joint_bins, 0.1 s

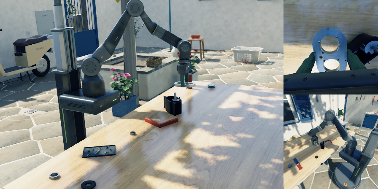R joints -35 47 75 0 57 25, 557 269 902, 0 0 -100, 17 -99 0, 75. Torso joints 455. Base. Camera 1401 -1520 1441, -52 80 -29, 85 53 -5

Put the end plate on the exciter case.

133 122 135 128 126 149 152 128 128 128 128
